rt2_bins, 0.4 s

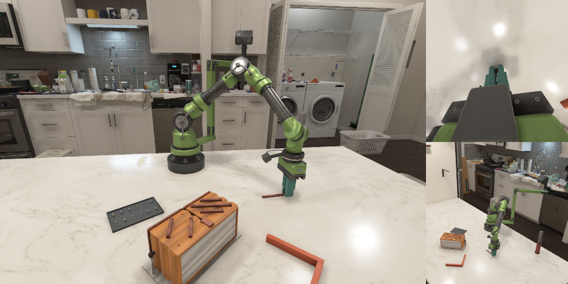R 449 57 14, 0 0 -100, 77 -64 0, 7. Camera 634 -599 417, -59 74 -33, 78 62 0

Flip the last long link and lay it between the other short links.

0 133 116 156 128 128 105 255
